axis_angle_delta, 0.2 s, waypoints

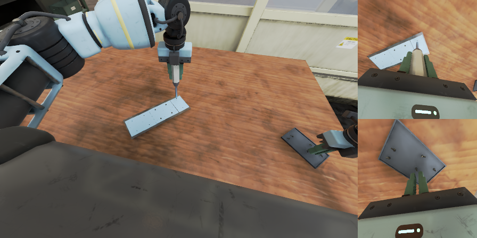R 445 -462 795, 0 0 -100, 7 -100 0, 8. L 594 119 922, 0 0 -100, 16 -99 0, 30. Base. Camera 198 15 1245, 51 12 -85, 22 -97 0

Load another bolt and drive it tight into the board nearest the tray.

right position: 0.0 0.0 -0.2; rotation: 0.75 -0.54 0.38 0.2; gripper: 0.9
left position: 0.0 0.0 0.2; rotation: 0.35 -0.94 0.02 0.4; gripper: 1.4
base: 0.0 0.0 0.0
